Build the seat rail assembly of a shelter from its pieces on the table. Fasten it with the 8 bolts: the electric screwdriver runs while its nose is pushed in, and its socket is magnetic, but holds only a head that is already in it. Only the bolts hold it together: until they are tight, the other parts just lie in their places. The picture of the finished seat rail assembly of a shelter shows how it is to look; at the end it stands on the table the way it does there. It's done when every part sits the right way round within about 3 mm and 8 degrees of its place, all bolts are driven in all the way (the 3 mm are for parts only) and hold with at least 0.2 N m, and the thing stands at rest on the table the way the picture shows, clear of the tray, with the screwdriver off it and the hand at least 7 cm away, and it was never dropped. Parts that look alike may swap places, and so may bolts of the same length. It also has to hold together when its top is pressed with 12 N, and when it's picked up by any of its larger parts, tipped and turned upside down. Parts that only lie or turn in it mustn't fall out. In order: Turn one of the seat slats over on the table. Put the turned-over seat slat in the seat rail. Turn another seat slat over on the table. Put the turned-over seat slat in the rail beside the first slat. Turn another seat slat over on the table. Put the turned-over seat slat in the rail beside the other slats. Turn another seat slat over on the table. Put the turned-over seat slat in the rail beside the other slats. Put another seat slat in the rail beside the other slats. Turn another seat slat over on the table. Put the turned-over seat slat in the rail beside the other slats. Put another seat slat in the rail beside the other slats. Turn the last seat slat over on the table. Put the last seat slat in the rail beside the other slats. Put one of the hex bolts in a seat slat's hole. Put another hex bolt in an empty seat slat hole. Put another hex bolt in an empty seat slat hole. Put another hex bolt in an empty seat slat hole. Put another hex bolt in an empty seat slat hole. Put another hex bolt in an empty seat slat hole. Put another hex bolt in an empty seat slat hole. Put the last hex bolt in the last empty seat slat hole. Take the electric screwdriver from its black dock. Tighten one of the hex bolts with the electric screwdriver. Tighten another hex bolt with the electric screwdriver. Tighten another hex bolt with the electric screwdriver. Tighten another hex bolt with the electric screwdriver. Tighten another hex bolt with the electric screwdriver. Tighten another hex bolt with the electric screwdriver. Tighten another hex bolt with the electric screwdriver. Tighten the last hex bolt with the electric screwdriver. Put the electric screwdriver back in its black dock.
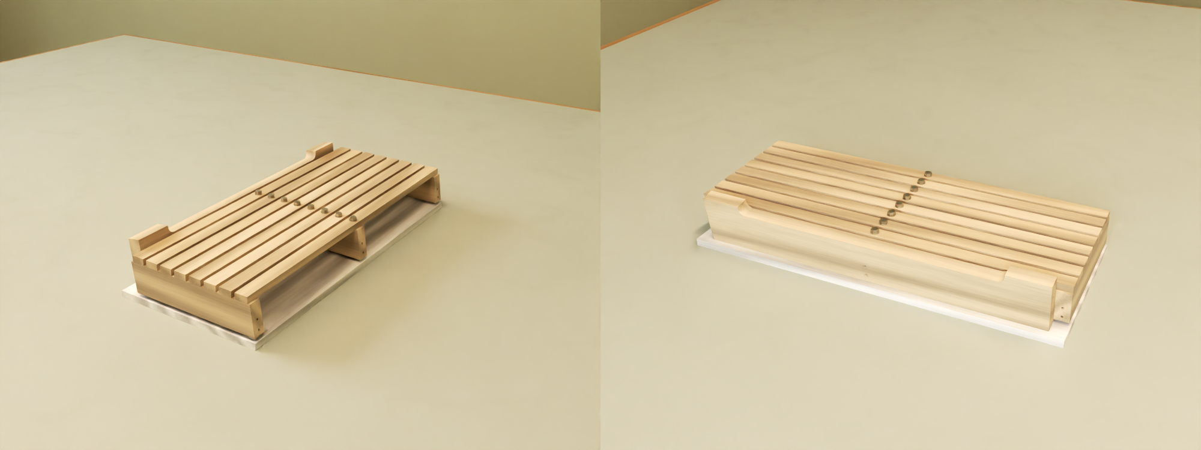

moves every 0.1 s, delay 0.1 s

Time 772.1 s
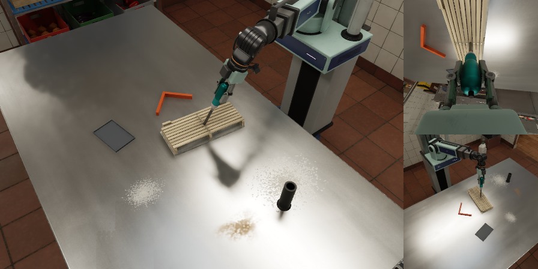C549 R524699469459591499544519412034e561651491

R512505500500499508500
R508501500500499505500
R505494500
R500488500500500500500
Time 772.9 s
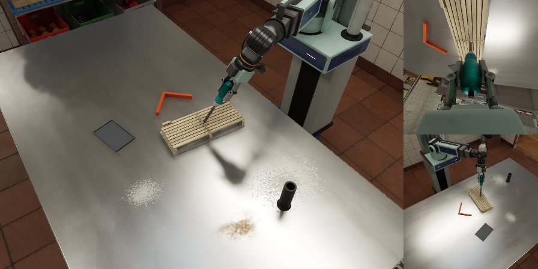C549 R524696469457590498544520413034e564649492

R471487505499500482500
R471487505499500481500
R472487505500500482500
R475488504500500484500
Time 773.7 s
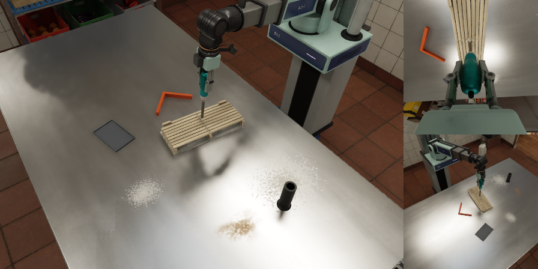C549 R507689472494600498548501412034e528637491

hold
hold
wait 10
R500499500500500499500
hold
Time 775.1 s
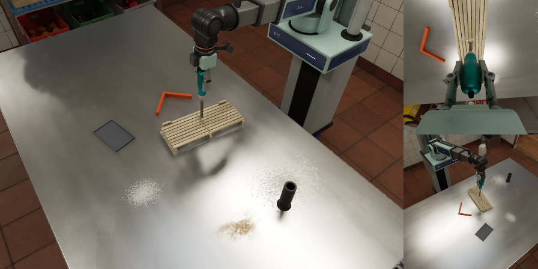C549 R506689472495600498548500412034e526637491

hold
hold
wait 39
R500501501
R500503501
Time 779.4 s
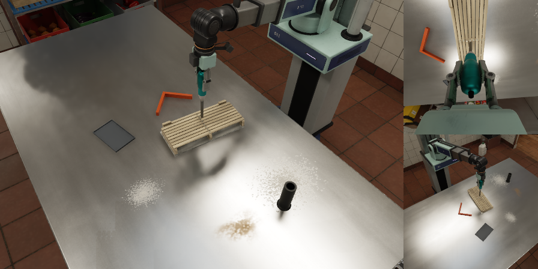C549 R506689472496600498548500412034e526637491

R501506501
R501507501
R501508501
R501508501
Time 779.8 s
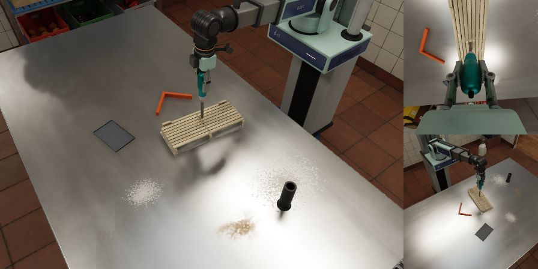C549 R506691472496600498548500412034e526639491

R501508501
R501507501
R500505501
hold
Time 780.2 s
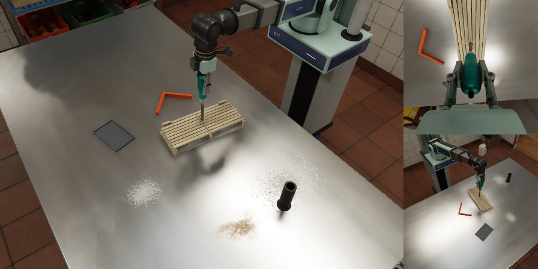C549 R506694473496600498548500412034e526642492

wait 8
R501500500
hold
hold
R501499499
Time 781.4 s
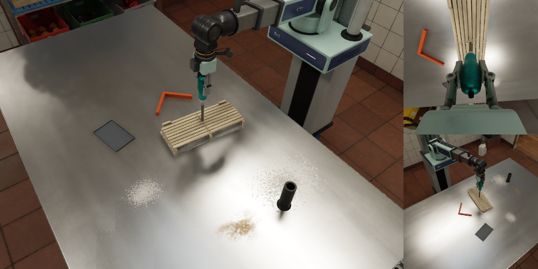C549 R506694473496600498548500412034e526642492

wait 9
R500499501
hold
hold
hold
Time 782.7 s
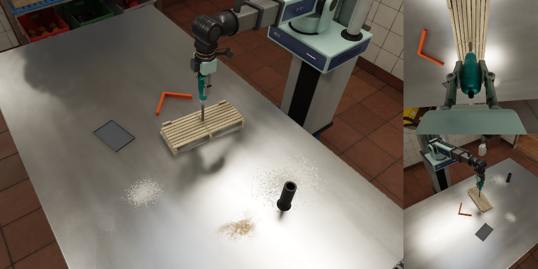C549 R506694473496600498548500412034e526642492

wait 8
R500500500
R500502500
R500504500
R500505500
hold
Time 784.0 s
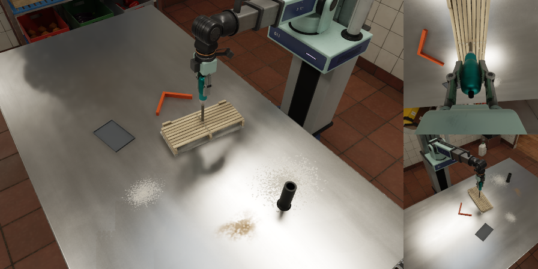C549 R507695473496600498548500412034e526642492

hold
hold
hold
hold
